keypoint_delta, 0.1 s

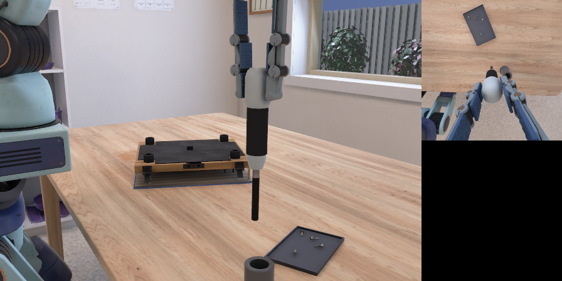R 64 56 560, 1 100 0, 74 0 -68, 36. Base. Camera 375, 0 24 97, 100 1 0

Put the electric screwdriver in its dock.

R498497462508501494494501507 B500500500
